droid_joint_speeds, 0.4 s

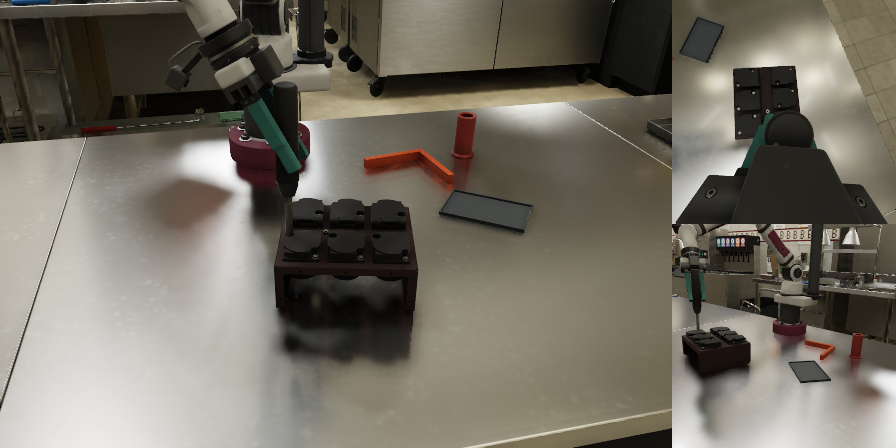R joints 17 35 80 12 75 -119, 493 -24 210, 21 45 -87, 91 -41 1, 30. Camera 1201 -133 531, -84 19 -51, 22 98 1

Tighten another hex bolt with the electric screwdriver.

[0.00, 0.00, 0.01, 0.01, -0.01, -0.01, 0.99]
